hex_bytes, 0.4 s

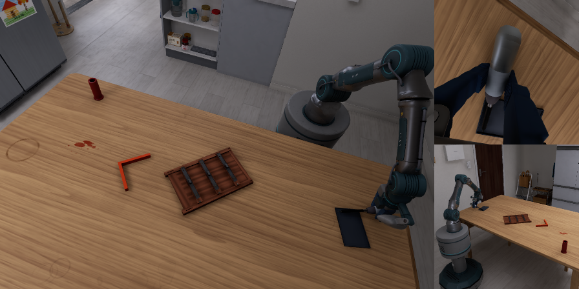R 703 852 360, 27 96 -2, -6 0 -100, 29. Base. Camera 887, 7 79 61, 100 -9 0

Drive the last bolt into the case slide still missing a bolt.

7CE8067FE800800800FEB800800800
